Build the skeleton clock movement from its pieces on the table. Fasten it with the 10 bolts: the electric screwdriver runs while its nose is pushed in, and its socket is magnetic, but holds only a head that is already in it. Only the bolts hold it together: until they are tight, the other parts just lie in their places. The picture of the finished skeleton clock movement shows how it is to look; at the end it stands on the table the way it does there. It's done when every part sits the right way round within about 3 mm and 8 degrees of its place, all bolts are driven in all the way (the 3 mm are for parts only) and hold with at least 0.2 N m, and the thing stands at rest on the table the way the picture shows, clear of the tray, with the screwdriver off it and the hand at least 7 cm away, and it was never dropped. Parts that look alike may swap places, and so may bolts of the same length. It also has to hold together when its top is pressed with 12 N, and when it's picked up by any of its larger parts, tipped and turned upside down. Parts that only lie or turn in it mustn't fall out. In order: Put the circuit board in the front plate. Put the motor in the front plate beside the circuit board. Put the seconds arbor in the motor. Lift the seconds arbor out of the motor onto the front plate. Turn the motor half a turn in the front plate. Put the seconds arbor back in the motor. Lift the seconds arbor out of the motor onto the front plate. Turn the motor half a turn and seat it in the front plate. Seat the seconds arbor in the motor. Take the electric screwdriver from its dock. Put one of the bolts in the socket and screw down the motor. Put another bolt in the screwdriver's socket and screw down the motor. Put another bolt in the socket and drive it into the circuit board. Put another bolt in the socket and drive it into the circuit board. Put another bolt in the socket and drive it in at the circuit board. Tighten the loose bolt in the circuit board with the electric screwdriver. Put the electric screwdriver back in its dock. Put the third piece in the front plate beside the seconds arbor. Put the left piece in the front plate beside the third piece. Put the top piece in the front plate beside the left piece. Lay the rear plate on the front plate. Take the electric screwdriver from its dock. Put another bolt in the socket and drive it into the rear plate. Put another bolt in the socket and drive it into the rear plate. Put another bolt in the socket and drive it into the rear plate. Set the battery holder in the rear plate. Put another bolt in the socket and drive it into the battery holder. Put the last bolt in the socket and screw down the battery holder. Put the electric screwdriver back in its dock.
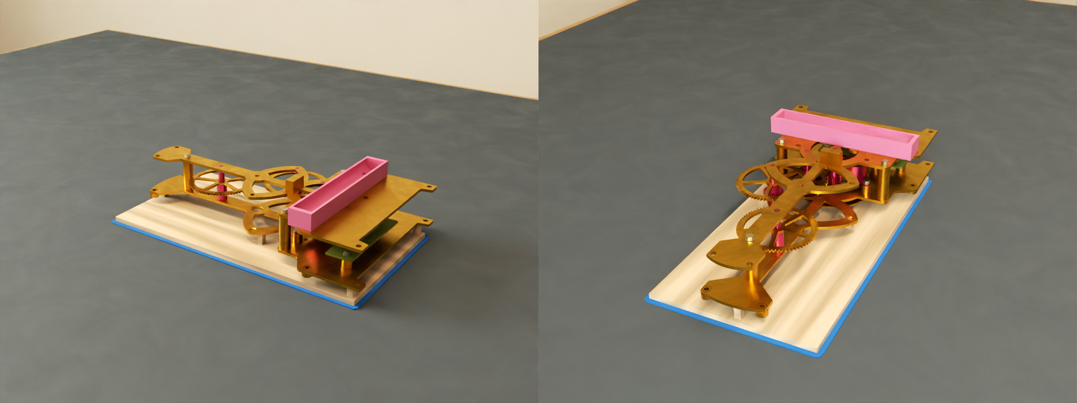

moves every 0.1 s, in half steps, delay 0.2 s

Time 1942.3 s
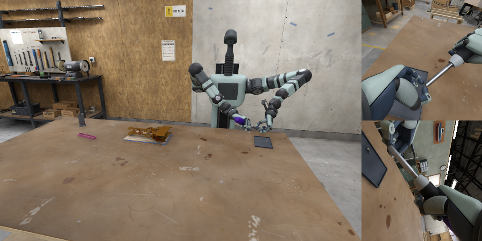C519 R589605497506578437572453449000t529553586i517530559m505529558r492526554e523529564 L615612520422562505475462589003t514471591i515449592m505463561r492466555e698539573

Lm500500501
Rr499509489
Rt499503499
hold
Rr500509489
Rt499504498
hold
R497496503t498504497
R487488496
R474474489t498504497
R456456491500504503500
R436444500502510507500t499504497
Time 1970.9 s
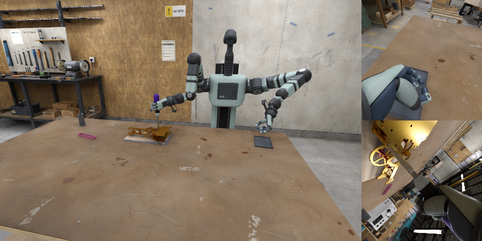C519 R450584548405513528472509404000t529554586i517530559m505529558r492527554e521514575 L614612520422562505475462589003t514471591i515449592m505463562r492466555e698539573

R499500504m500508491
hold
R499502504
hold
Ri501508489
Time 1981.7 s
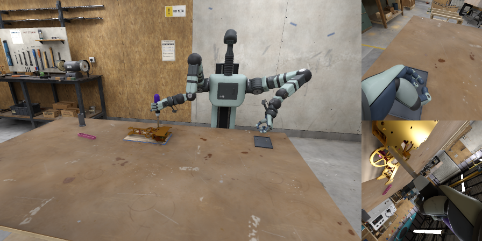C519 R451584547405512528473509404000t529553587i516530559m504529558r492527554e522515574 L615612520422562505475462589003t514471591i515449592m505463562r492466555e698539573

hold
hold
R500508500i502508489
hold
hold
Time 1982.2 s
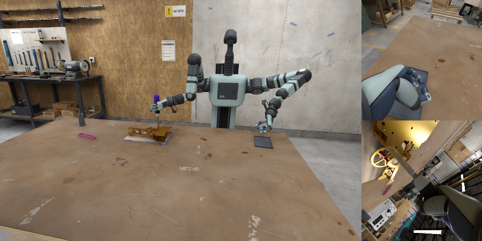C519 R451585548405513528473509404000t529553587i516530559m504529558r492527554e522515573 L615612520422562505475462589003t514471591i515449592m505463562r492466555e698539573

Rm500508491
R500508503
hold
R500508500r500509490
hold
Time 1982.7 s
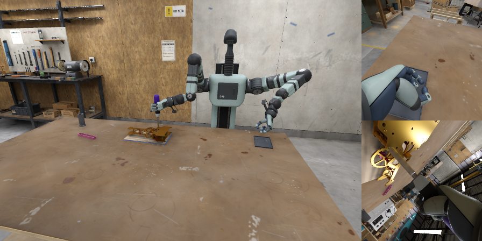C519 R451585548405513528473509404000t529553587i517530559m504529558r492527554e522515573 L615612520422562505475462589003t514471591i515449592m505463562r492466555e698539573

Rm501509491
R500508500
hold
R500508500r499509490
hold
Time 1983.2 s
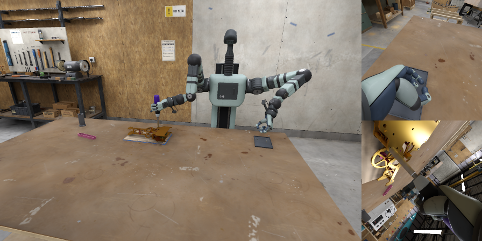C519 R451585548405513528473509404000t529553587i517530559m505530558r493527554e522516573 L615612520422562505475462589003t514471591i515449592m505463562r492466555e698539573

hold
R499508501
hold
R501508501i501508489
hold
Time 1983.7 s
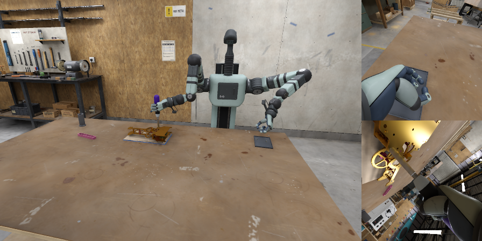C519 R451585548405513528473509404000t529553587i517530559m505530558r492527554e521516573 L615612520422562505475462589003t514471591i515449592m505463562r492466555e698539573

R500508500
hold
hold
R499508501
hold
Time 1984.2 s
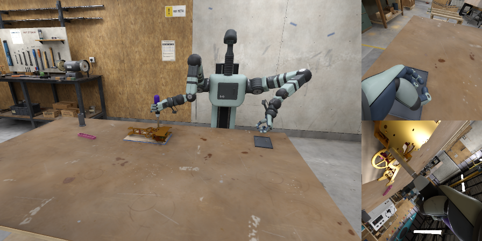C519 R451586548405513528473509404000t529553587i516530559m505530558r492527554e522516573 L615612520422562505475462589003t514471591i515449592m505463562r492466555e698539573

Rr500509490
R500508500m500508490
hold
R501508501
hold
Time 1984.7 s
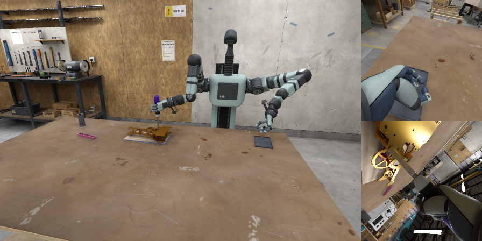C519 R451586548405513528473509404000t529553587i516530559m505529558r492527554e521516573 L615612520422562505475462589003t514471591i515449592m505463562r492466555e698539573

R500508500i502508489
hold
R499510501
hold
hold
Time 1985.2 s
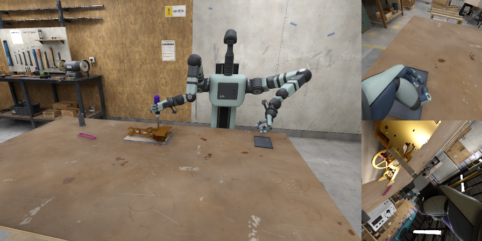C519 R451586548405513528473509404000t529554586i517531559m504530558r493526553e522516572 L615612520422562505475462589003t514471591i515449592m505463562r492466555e698539573

R500508500i502507488
hold
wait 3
Re625538462
Rr499510492
Ri501507488
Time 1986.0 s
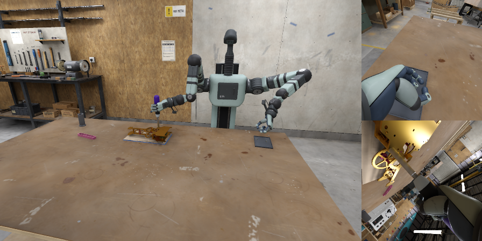C519 R451586548405513528473509404000t530553586i517530559m504530558r493526553e530518570 L615612520422562505475462589003t514471591i515449592m505463562r492466555e698539573

R499510501
R497512503
hold
hold
R500510500
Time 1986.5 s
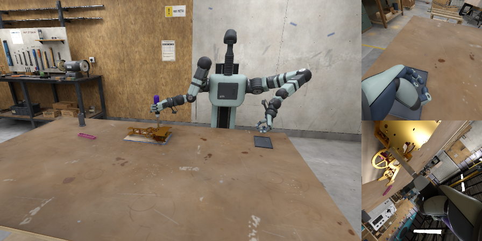C519 R451586548405513528473508404000t529553586i516530559m504530558r492526554e537520568 L615612520422562505475462589003t514471591i515449592m505463562r492466555e698539573

Rm501507489
hold
hold
hold
hold
hold
hold
hold
hold
Rr499510492
hold
hold
hold
hold
Ri502507487
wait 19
Rr500510493
R501506501
R501498501
R500488500r499510492
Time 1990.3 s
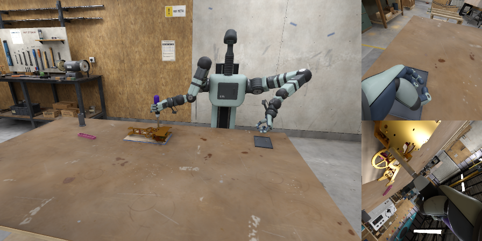C519 R451586548405513528473509404000t529553587i517530559m505530558r493527554e537520568 L615612520422562505475462589003t514471591i515449592m505463562r492466555e698539573

R501474499i501507488
R501460499
R504450501
R503450506m500508489
R500452503
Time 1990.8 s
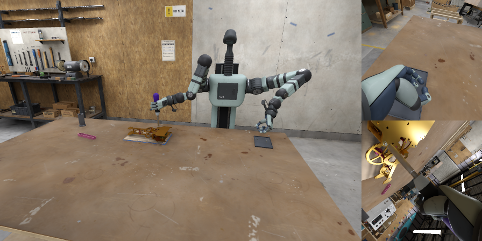C519 R451580547405512528473509404000t530553587i517530559m505530558r493527554e539513573 L614612520422562505475462589003t514471591i515449592m505463562r492466555e698539573

R497458503
R497466503
R499476504
hold
R500496503
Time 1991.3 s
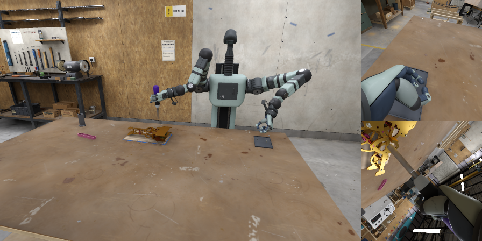C519 R451569547405512528473509404000t530553587i517530559m505530558r493527554e540506581 L615612520422562505475462589003t514471591i515449592m505463562r492466555e698539573

hold
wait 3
Rr498509491
hold
hold
hold
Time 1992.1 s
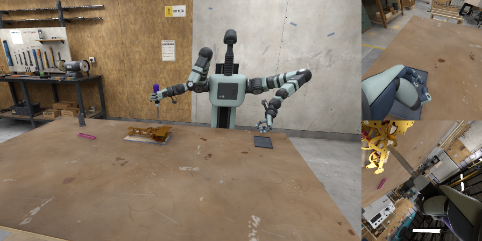C519 R451568547405512528473509404000t530553587i517530559m505530558r492527554e540506581 L615612520422562505475462589003t514471591i515449592m505463562r492466555e698539573

hold
hold
hold
Rr500510492
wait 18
Rr498510492
hold
hold
hold
hold
hold
Rr500510492
hold
hold
hold
hold
hold
Rr499509491
Rm500507489
hold
hold
hold
hold
hold
hold
Rr499510492
hold
Lt500503504i500496505m500500504
Lt500513511i500485512m499497519
Lt501524514i502472513m498478537
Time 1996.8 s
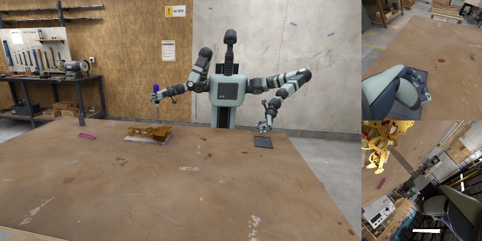C519 R451568547405512528473509404000t530553587i517530559m504530558r492526554e540506581 L615612520422562505475462589004t514472591i515448594m505463563r492466555e698539573

Lt501531509i503471506m500459536
Lt499526502i505481500m501452521
Lt498515498i504489498m502470506
Lt498507498m501484500
hold
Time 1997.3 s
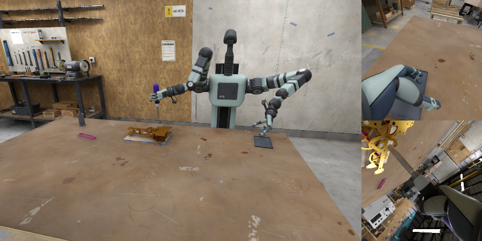C519 R451568547405512528473509404000t530553587i517530559m504530558r492526554e540506581 L615612520422562505475462589077t514506605i519415605m505420605r492466555e698539573

hold
hold
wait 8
R500498503499498499500 L500498500t500494501i500502500m500502500
R510496498499488499500 L498496487499504496500t500490501i500505501m500506500
R522492488500474500500 L495492470498508490500t499488501i500508501m500509500
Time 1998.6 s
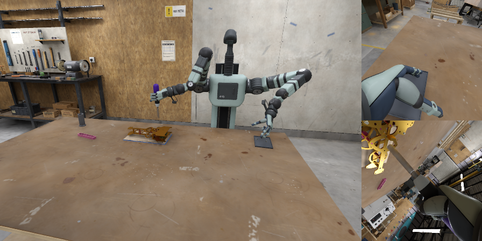C519 R451568547405512528473509404000t530553587i517530559m504530558r492526554e540506581 L615612520422562505475462589081t513509604i520412604m505411605r492466555e698539573

R535490475500458500500 L493492452497512486500t499489500i500509500m500511500
R542492465500446497500 L492492442495516482500t500489500i500510500m500511500
R542494468500448497500 L492492445495516482500t500489500i500510500m500511500
R539492474499452499500 L493492449495514482500i500510500m500511500
R536494477499454499500 L496492452497514483500t500493500i500511500m500511500
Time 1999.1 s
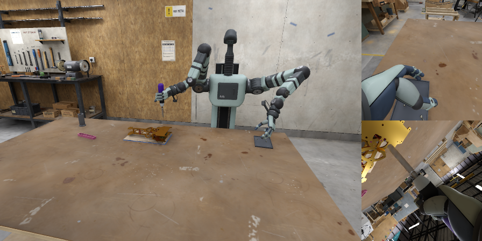C519 R460567539401513491510510401000t530553587i517530559m504530558r492527554e536498592 L613611508432572512481467593052t513491604i520426605m505427605r492466555e688532565

R536494477499456499500i502507488e396480580 L495492453495514485500i500505500m500505500
R538494475499456499500e397498567 L492494453495512485500i500505500m500504500
R538492472499456499500 L491494452497512486500t500495500
R542490468499448499500m501508489 L492494445497514483500t501487497i499507499m500506498r500500498
R549488461499436499500e409536523 L492496437495518479500t500501500i500501500m500500501r500500501
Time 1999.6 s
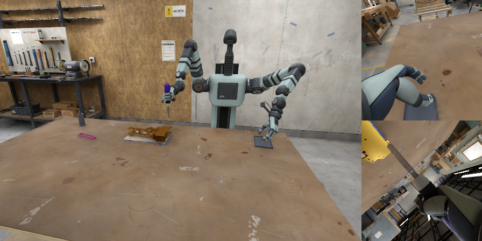C519 R471566531413513453548509413000t530553587i517530559m504530558r492527554e511495611 L612610494445582517488472595034t513484605i520437605m505437605r492466555e675529557

R550486459497432500500e452530481 L489494431495520476500t500504500m500499500r500500501
R550488459497430500500e476526452 L490494427495520476500m500498501r500500501
R552488461497430500500e480530442 L493494427495520476500m500499500
R552488461497430500500 L491492428494520477500
R552490461499430499500 L490490427494520477500
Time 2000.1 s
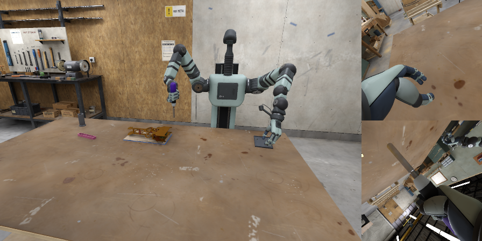C519 R485564518454511412589508455000t530553587i517530559m505530558r492527554e498502607 L609609475468592522501477597033t513483604i520438605m505438605r492466556e655530548

R554492461500430500500i501507488e447558469 L493490427494518477500
R547492462500440500500e447560471 L494490436494516480500
R536490465500452500500m500508490e453560477 L496490449494514483500
R526490475500464500500 L502492460496510487500
R520490485500476500500e476540482 L502494474497506492500
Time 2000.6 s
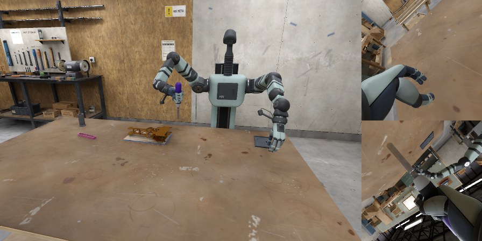C519 R499562506512510401599508512000t530553587i517530559m505530558r492527554e485516600 L607607456491597521514480597033t513484604i520438605m505437605r492466556e633544542

R513492493500486500500 L500494492499504496500
L500494503499502499500
R504496504501498501500
Rm499508489
hold
